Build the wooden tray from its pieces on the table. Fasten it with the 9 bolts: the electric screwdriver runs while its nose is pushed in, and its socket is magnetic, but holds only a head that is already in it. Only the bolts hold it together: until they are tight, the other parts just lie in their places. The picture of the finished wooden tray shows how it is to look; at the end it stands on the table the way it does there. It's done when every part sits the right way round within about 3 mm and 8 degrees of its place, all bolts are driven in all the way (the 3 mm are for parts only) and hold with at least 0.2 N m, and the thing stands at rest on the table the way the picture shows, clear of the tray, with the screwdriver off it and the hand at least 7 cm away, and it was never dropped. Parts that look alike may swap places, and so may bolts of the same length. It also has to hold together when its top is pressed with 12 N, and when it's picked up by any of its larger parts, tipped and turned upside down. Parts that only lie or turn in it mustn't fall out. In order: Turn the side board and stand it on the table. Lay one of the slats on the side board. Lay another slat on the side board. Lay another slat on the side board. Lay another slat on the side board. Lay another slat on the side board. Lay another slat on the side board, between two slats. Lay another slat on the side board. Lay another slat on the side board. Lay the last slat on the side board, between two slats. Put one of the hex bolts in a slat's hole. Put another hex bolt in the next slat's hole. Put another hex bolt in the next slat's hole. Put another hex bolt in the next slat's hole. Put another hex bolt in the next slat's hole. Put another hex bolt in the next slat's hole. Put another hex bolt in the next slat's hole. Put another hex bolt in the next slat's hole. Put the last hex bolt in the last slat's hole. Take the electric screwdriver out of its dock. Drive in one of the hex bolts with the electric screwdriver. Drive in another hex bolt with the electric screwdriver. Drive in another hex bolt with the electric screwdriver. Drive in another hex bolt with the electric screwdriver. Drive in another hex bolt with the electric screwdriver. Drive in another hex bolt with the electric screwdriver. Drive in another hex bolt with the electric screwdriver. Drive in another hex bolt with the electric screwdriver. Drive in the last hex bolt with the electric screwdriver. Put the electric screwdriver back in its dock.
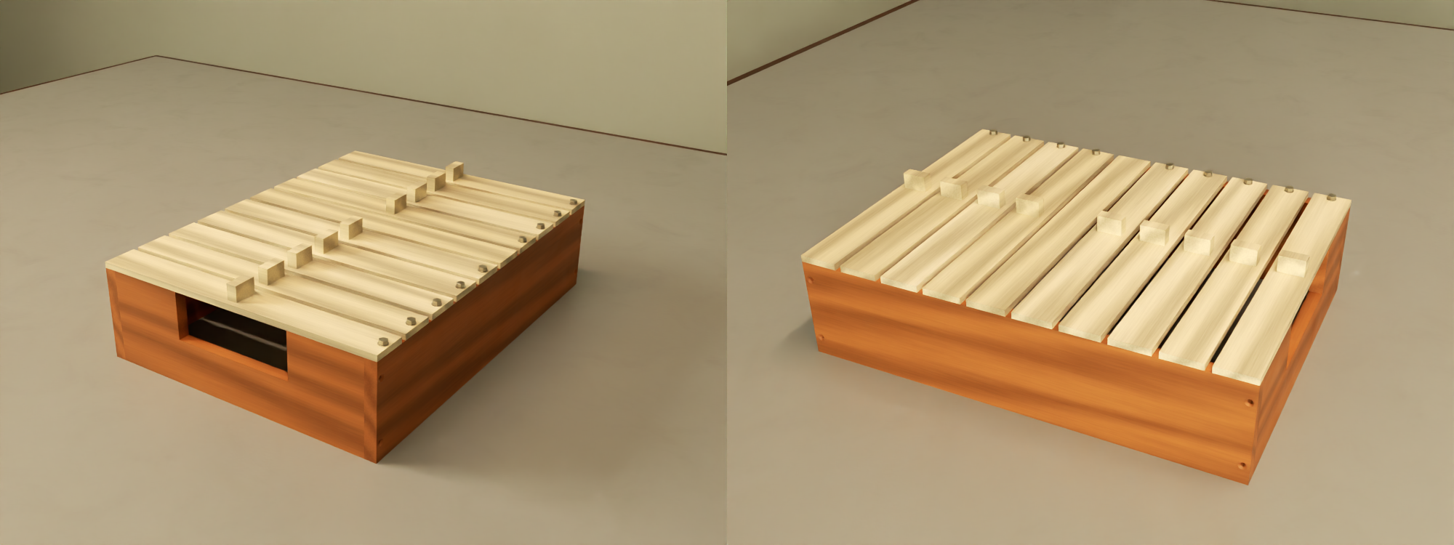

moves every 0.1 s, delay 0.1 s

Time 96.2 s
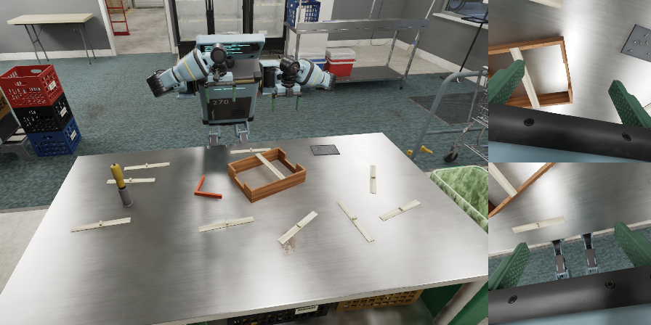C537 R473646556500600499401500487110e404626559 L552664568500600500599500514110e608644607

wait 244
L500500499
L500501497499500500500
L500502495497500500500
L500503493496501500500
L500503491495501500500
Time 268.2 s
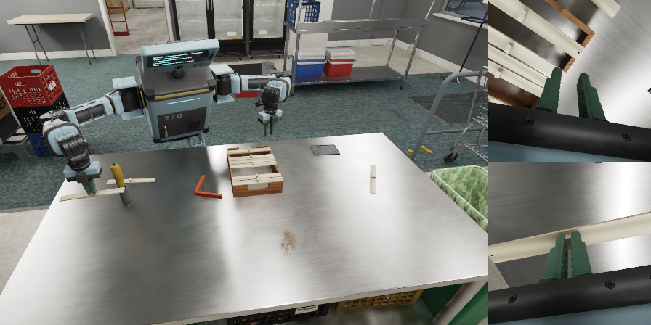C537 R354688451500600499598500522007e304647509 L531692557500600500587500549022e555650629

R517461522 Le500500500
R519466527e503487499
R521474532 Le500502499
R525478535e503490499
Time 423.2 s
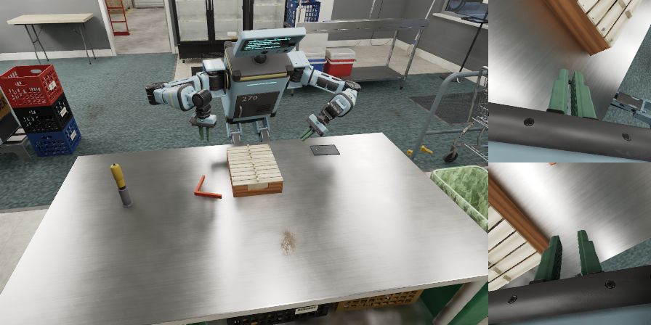C537 R452693547499600499403499524022e389650589 L569702561424562483453465581006e652673634

L449492485475510519500
L449493486474509519500e475540486
L452502487477506516500
L458515490482504512500
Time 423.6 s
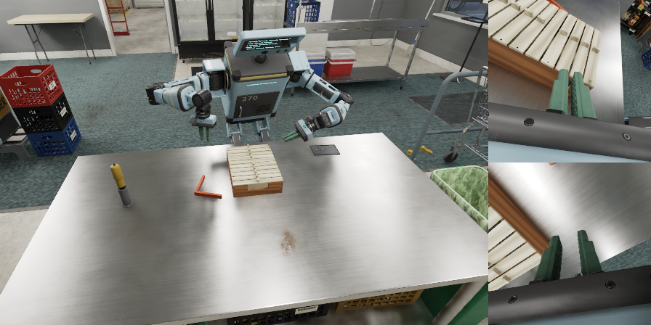C537 R452693547499600499403499524022e389651589 L546699555407531479474488596006e641690628

L468522493488502509500
L482522497
L493516499
L498509500
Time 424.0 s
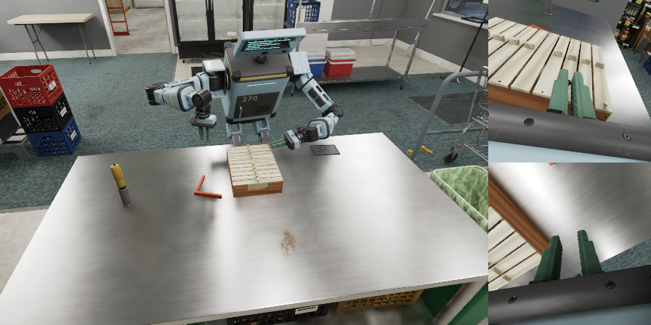C537 R452693546499600499403499524022e389651589 L535707552404518478478500597006e632701627

L498505500
hold
hold
hold
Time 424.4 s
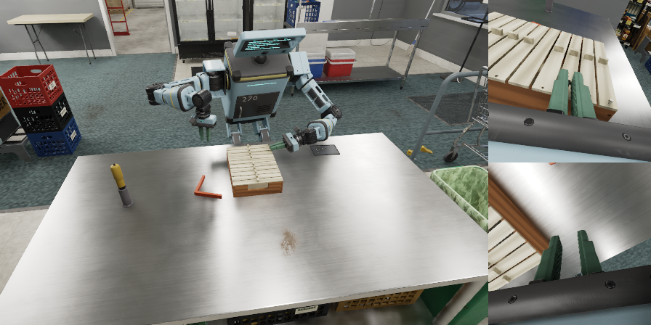C537 R452693547499600499403499524022e389651589 L534709552404518478477500597006e631701627

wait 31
L500502500
L500504500499500500500
L500504500
hold
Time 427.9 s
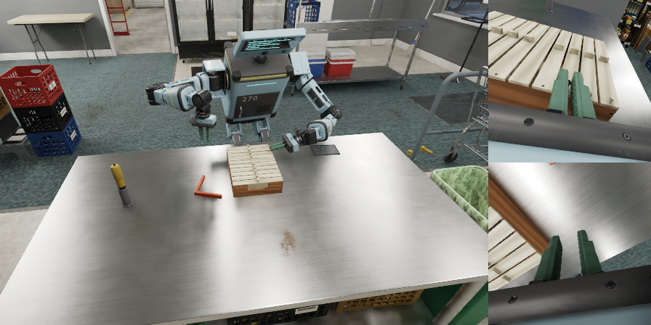C537 R452693547499600499403499524022e389651589 L534711552404518478478500597006e631702628

L500502500
L500503500
hold
L500502500
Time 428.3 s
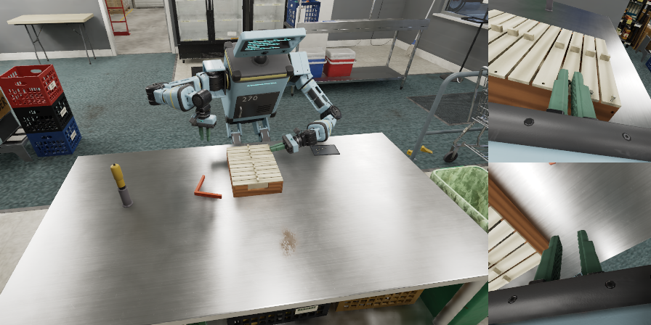C537 R452693547499600499403499524022e389651589 L534711552404518478477500597006e630702628

L500502500
L500502500
hold
L500502500
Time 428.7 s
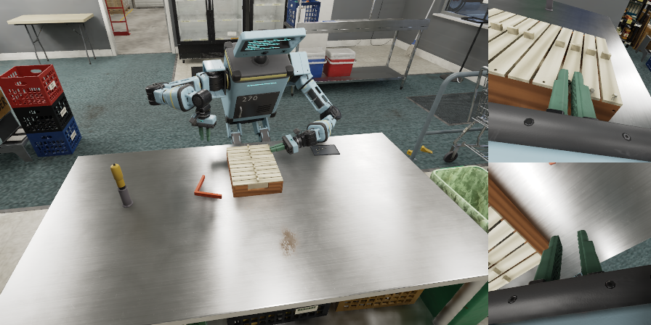C537 R452693547499600499403499524022e389651589 L534712552404518478478500597006e630703628

L501502500
L501502500
hold
hold
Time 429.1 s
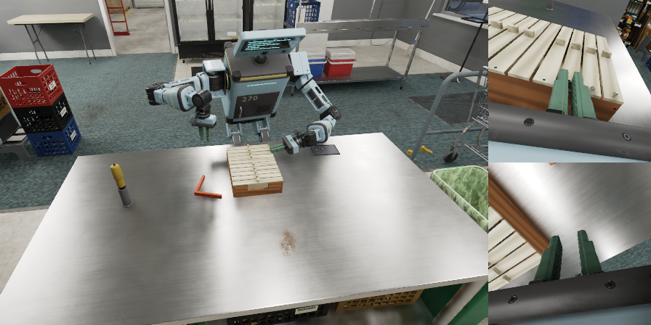C537 R452693547499600499403499524022e389651589 L534713552404518478477500597006e630703628

hold
hold
hold
hold
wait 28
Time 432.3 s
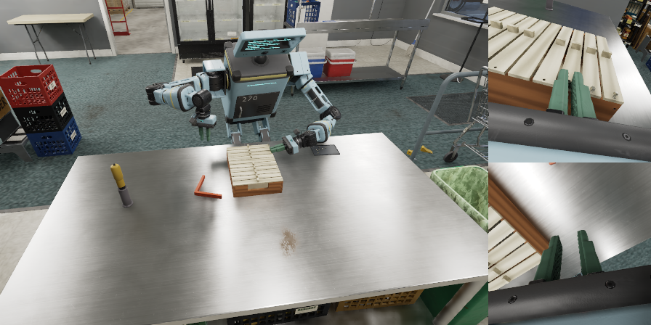C537 R452693547499600499403499524022e389651589 L534713552404518478477500597006e630703628

hold
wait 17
L500501500500500500514
L500501500500500500508
hold
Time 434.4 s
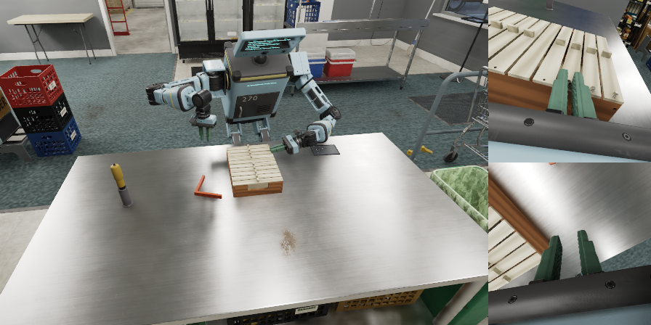C537 R452693547499600499403499524022e389651589 L534713552404518478477500597019e630703628

hold
L502498501
L506494502
L511487502500500500504
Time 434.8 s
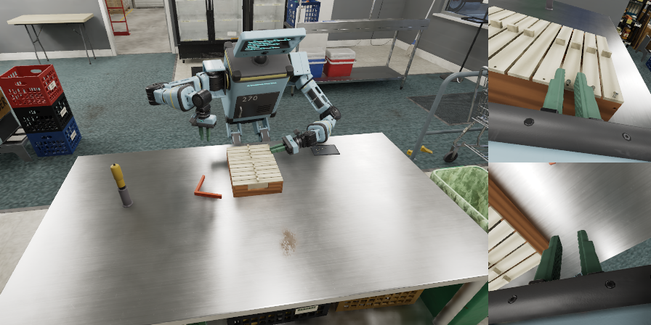C537 R452693546499600499403499524022e389651589 L535713552404518478477500597014e631703629

L515477503
L522473507502500497506
L530476512507499492500
L537485517511498485500
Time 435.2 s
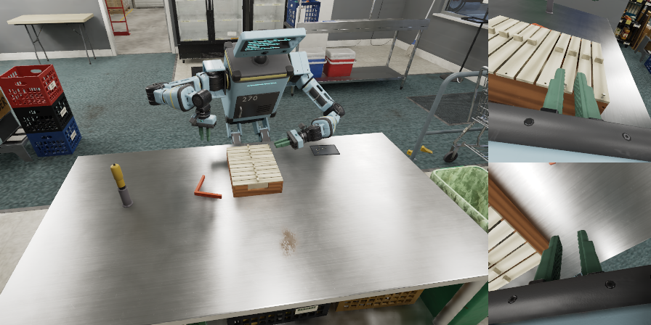C537 R452693546499600499403499524022e389651589 L543703555405522478477499597014e641693631

L541496521515497479500
L544504524518495476500
L545508525518493475500e523455514
L545509525517492474500
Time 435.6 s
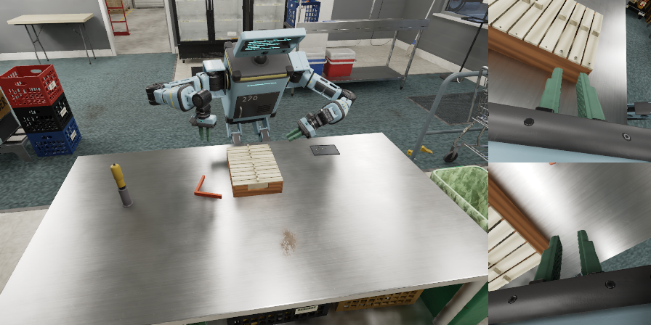C537 R452693547499600499403499524022e389651589 L562702564419555481468485593020e654673638

L546508525517491474500
L547508526516490474504
L549507526514489473500
L549508526513489472497
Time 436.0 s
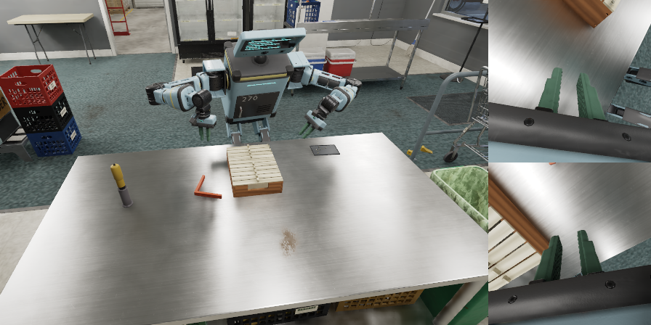C537 R452693546499600499403499524022e389651589 L583705575449585488447480582024e658662644

L547511525512488472500
L543518523510488474500
L537528520508490478500e501499504
L526535515505493484500
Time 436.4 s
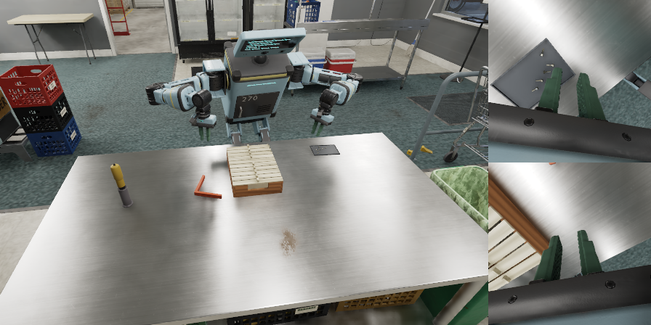C537 R452693547499600499403499524022e389651589 L603711586488599497427493568021e660659647

L514538509503497491500
L504533504
L501522501
L500512500
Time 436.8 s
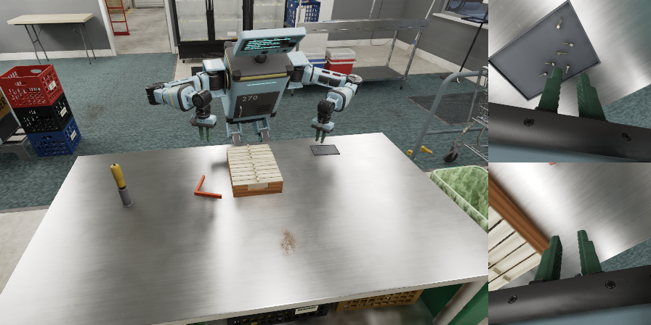C537 R452693546499600499403499524022e389650589 L608726589499600501424499565021e659663647

hold
L499501500
hold
hold
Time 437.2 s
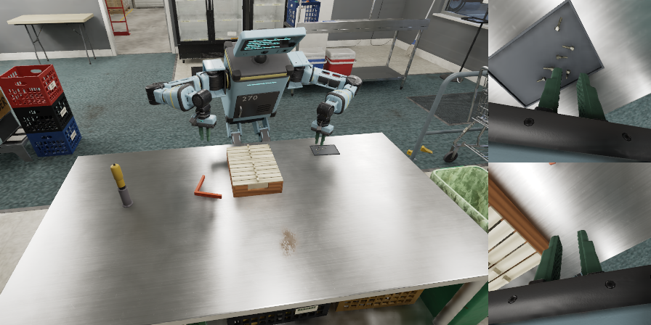C537 R452693547499600499403499524022e389650589 L608728589499600500424499565021e659664647

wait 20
L500501500500500500497
L500503500
L500505499500500500490
L500506499500500500496
L500506500
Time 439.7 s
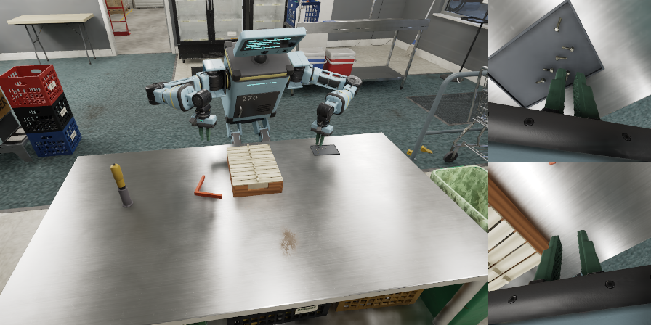C537 R452693547499600499403499524022e389650589 L608730589499600501424499565011e659664646

L501506500500500500497
L501505500
L501505500
L500505500
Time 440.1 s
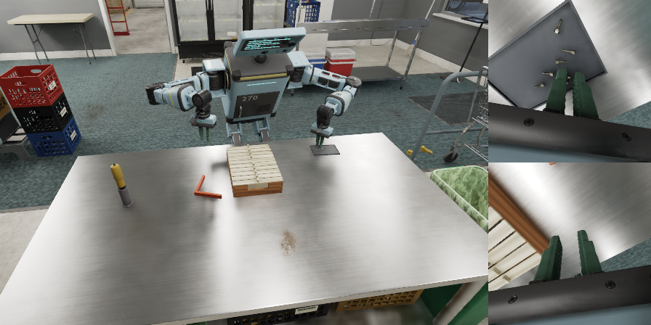C537 R452693547499600499403499524022e389650589 L608732589499600501424499565010e658665647

L500505500
L500504499
L500504500
L500504500
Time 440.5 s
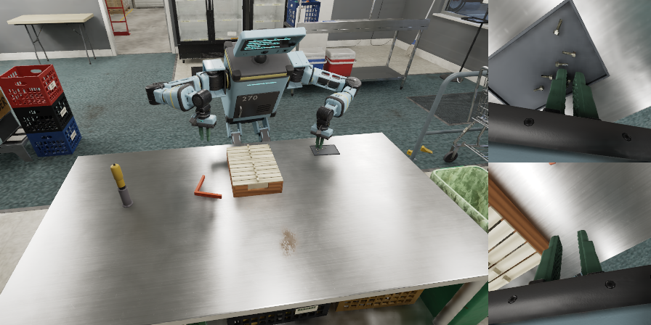C537 R452693547499600499403499524022e389650589 L609734589499600501424499565010e658666646

L500500500
hold
hold
hold
hold
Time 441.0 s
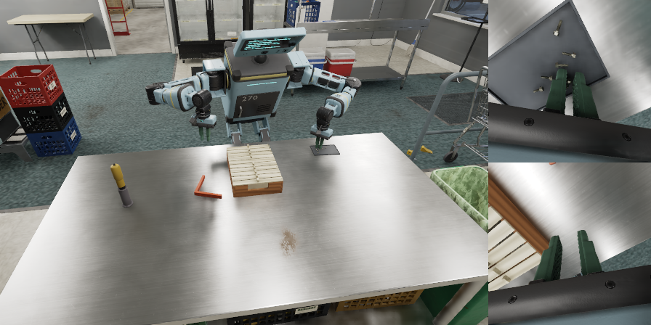C537 R452693547499600499403499524022e389650589 L608734589499600501424499565010e658666646

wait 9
L500500500500500500490
hold
hold
hold
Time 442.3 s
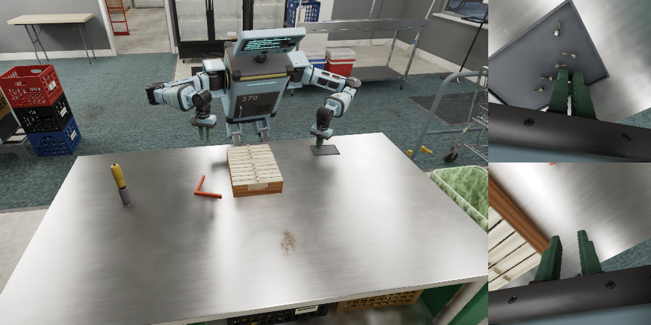C537 R452693547499600499403499524022e389650589 L608734589499600501424499565006e658666646

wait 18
L500498500
L500494500
L500486500
L500474500
L498464498500500501500
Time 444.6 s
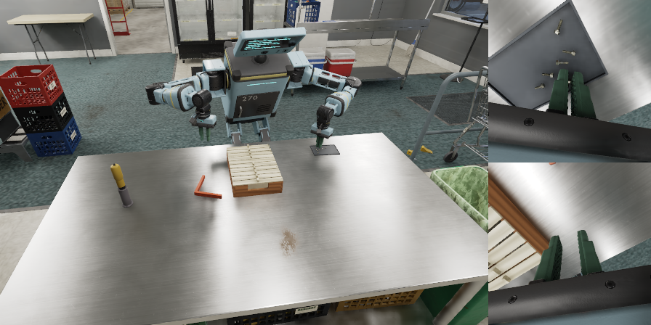C537 R452693546499600499403499524022e389650589 L608729589499600501424499565006e659664647

L492458494499502504500
L483459489498504509500
L471468481496507516500
L461479476493510521500e497500489
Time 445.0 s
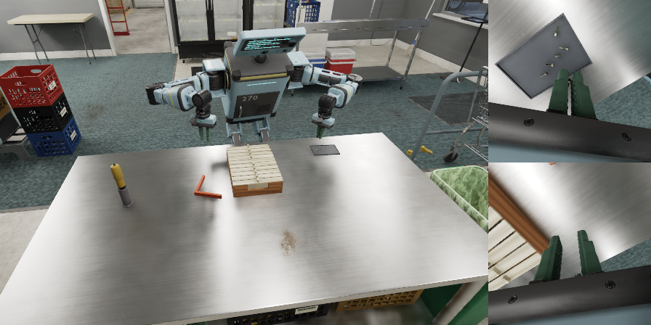C537 R452693547499600499403499524022e389650589 L603712585489599498427494568006e659660644

L455488473491512524500
L453492472489512525500
L453493470488511526500
L454494469487510526500
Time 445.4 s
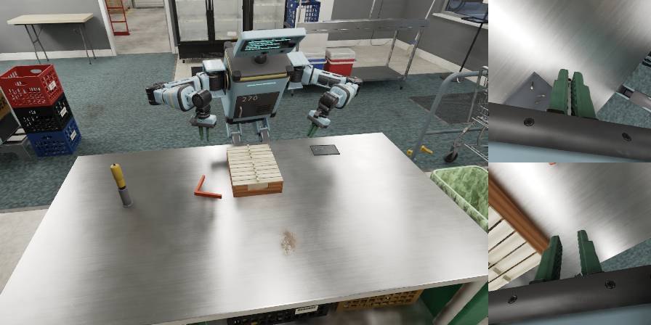C537 R452693547499600499403499524022e389651589 L583706573454588490445481582006e656665638

L454494470486509526500e488523486
L453493471485508525500
L454492470484507524500
L455493471483507524500
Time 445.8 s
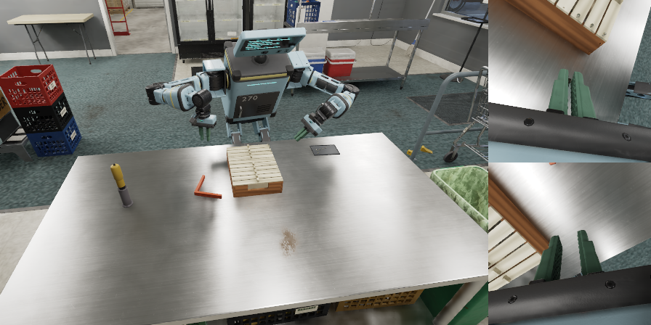C537 R452693547499600499403499524022e389651589 L563703560423562483465482592006e649677631

L455493471482505524500
L457499472484504523500
L461513475487502518500
L467523481491501512500
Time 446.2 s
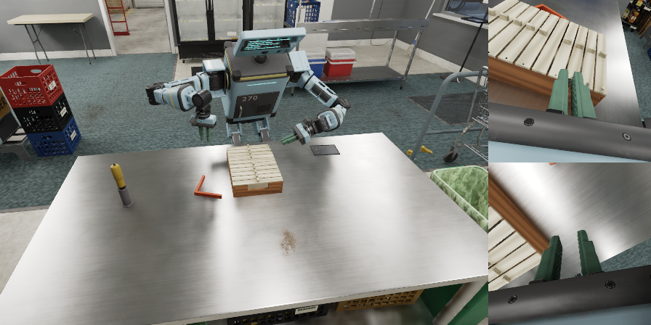C537 R452693547499600499403499524022e389651589 L544701548406527479477495597006e634695624

L479523490495500506500
L490518497
L496511500
L498506500
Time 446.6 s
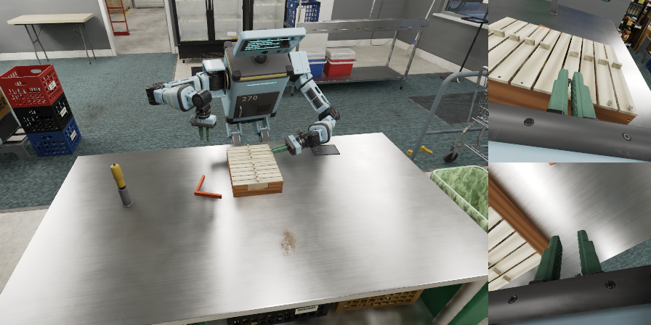C537 R452693547499600499403499524022e389651589 L536710544404518478478500597006e626702624

hold
hold
hold
hold
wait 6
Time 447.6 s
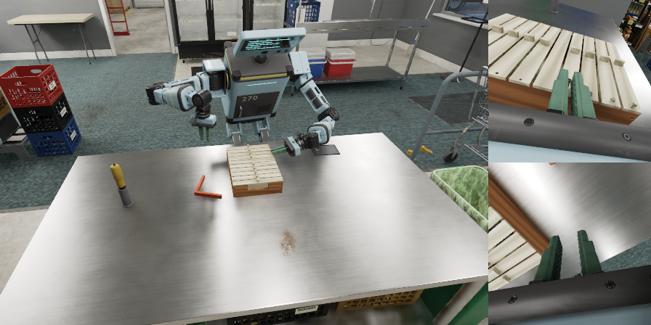C537 R452693547499600499403499524022e389651589 L535711544404518478477500597006e626702623

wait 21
L500501500
L500502501
L500503501
L500503500
hold
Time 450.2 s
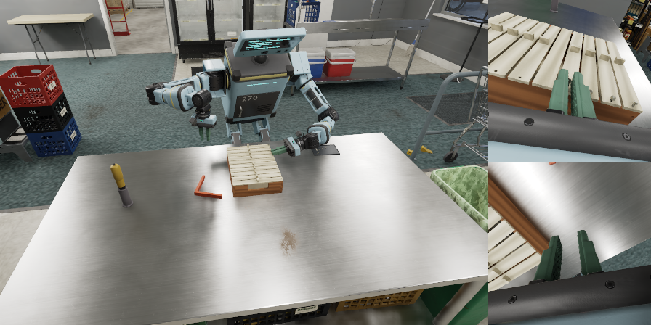C537 R452693547499600499403499524022e389651589 L535712544404518478477500597006e626703624

L500501500
L500502500
hold
L500502500
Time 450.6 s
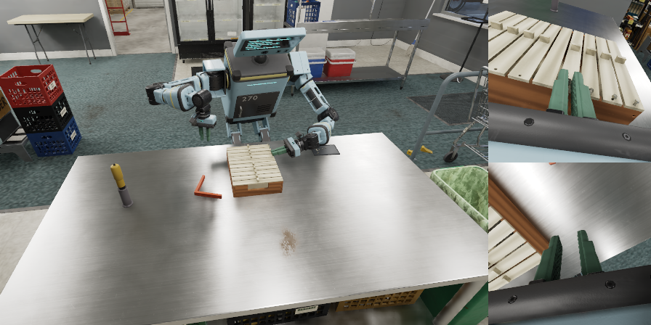C537 R452693547499600499403499524022e389651589 L535712544404518478477500597006e625703624

hold
L500502500
L500502500
hold
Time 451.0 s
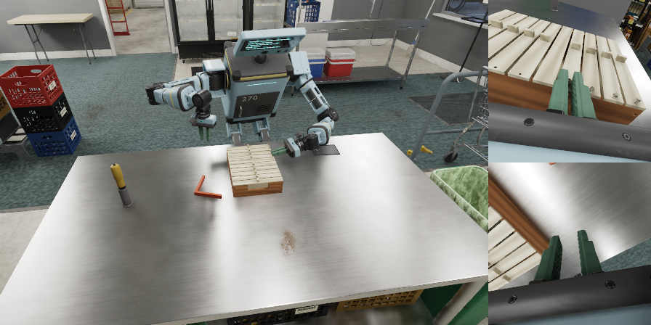C537 R452693547499600499403499524022e389651589 L535713544404518478477500597006e625704624

hold
L501500500
hold
hold
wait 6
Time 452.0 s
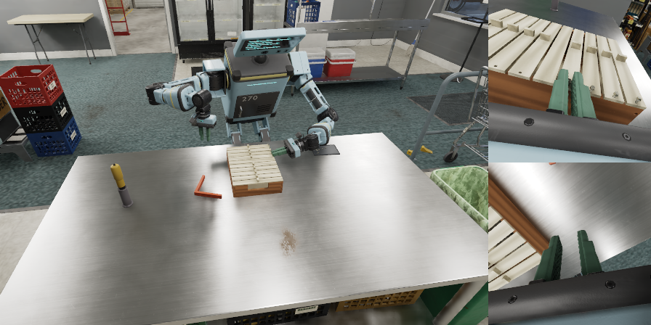C537 R452693547499600499403499524022e389651589 L536713544404518478477500597006e625704624

hold
hold
hold
hold
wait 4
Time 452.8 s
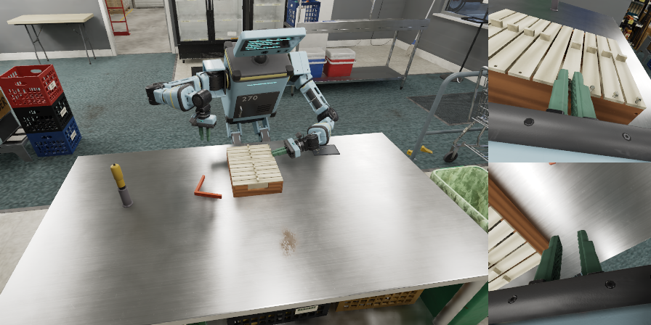C537 R452693547499600499403499524022e389651589 L536713544404518478477500597006e625704624

hold
hold
hold
hold
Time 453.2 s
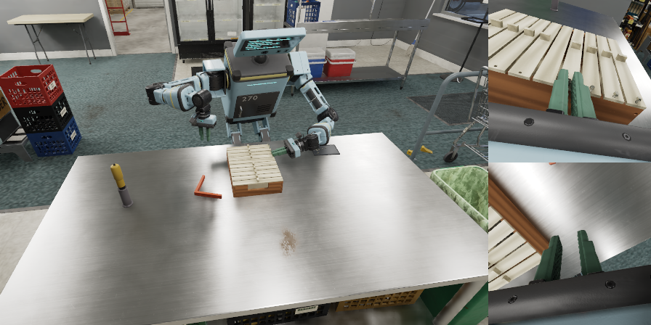C537 R452693547499600499403499524022e389651589 L536713544404518478477500597006e625704624

hold
hold
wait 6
L500500500500500500514
L500500500500500500508
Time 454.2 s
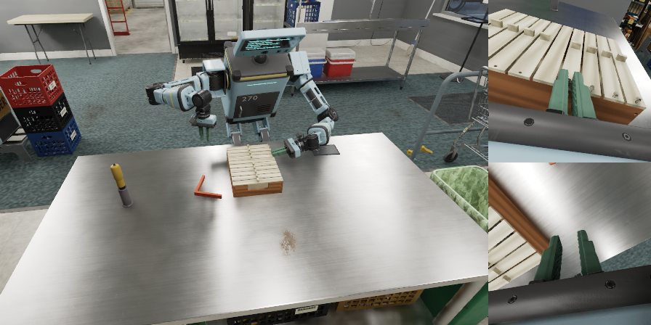C537 R452693547499600499403499524022e389651589 L536713544404518478477500597006e625704624

hold
hold
hold
L504497502
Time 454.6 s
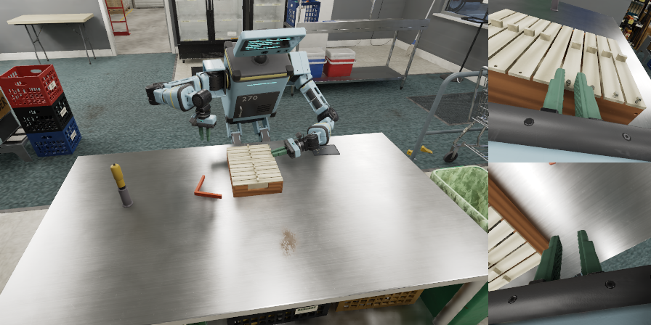C537 R452693547499600499403499524022e389651589 L536713544404518478477500597014e625704624

L508491503500500500504
L513481503
L518473504499500499500
L527474511497501492500
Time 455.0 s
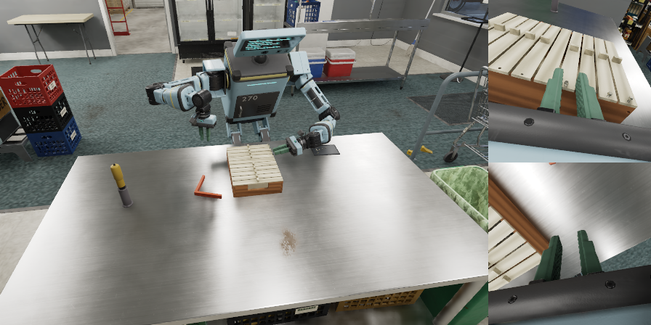C537 R452693547499600499403499524022e389651589 L540707545404518478477500597018e631700626

L534480518495503483500e536463509
L538491522493505476500
L539503525491507471503
L538509526492509469500
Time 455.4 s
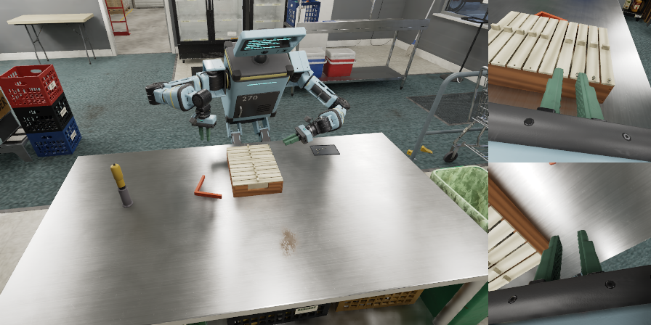C537 R452693547499600499403499524022e389650589 L555701553412543480485515598019e646684631

L539509525493511469500
L540508525494512470500
L542508526496513470500
L543507526497515470500
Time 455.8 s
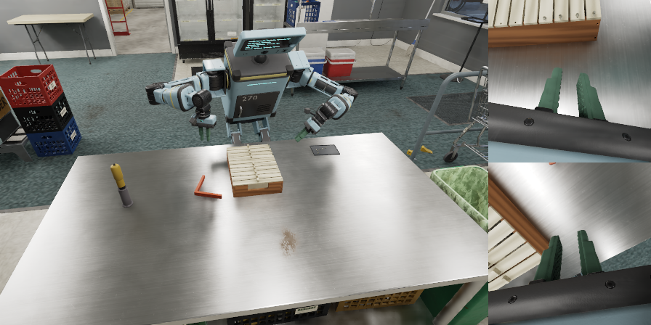C537 R452693546499600499403499524022e389650589 L573704565437577485511527596021e653671635

L542506526498516470500e508477505
L542509527500517470500
L541512526502517472504
L537522523504515475500
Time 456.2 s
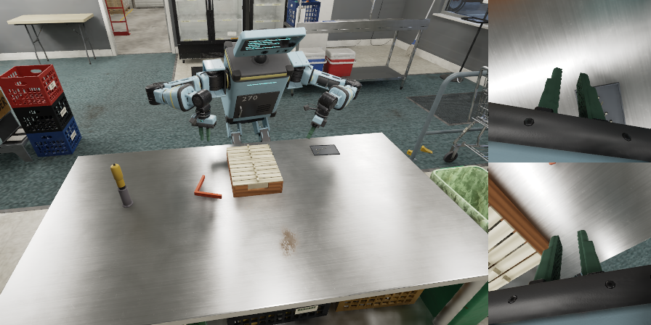C537 R452693547499600499403499524022e389651589 L592708577474596494544517588021e656663638

L531533519504513479497
L519538512503508487500
L508536505501504495500
L502527501
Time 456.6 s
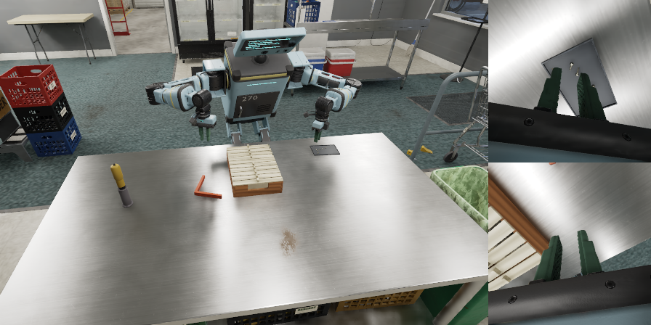C537 R452693547499600499403499524022e389650589 L603722583499600500559500581022e656667640

L500517500500500499500
L499508500
hold
L500500500
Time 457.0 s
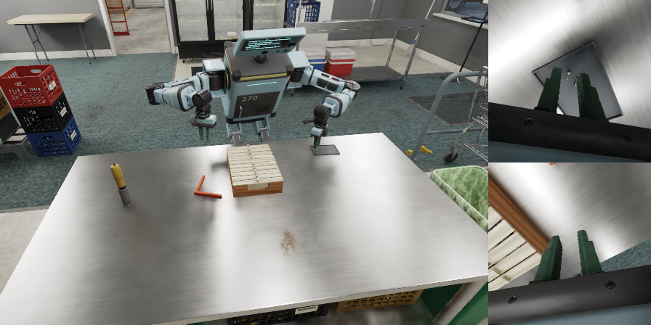C537 R452693547499600499403499524022e389650589 L603728583500600500559500580022e655669640

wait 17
L500500500500500500496
L500502500500496500500
L500505500500493500496
L500506499500492500500
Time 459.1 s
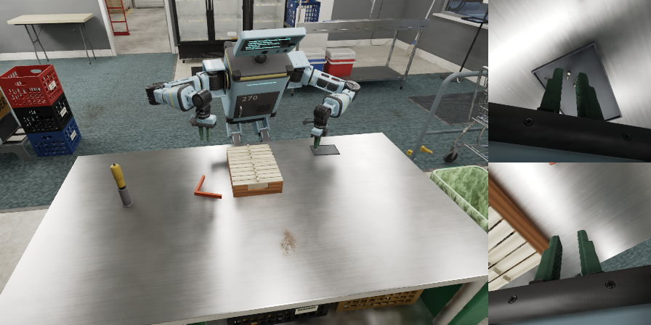C537 R452693547499600499403499524022e389650589 L603729583500600500555500583014e655670640

L500506499500492500496
L500505499500492500500
L500505500500492500500e500499499
L500505500500495500500
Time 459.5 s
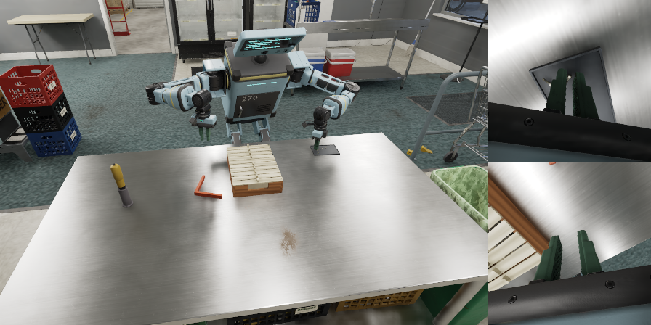C537 R452693547499600499403499524022e389651589 L603732583500600500544500590010e655670640

L500505500
L500505500
L500505500
L499505500
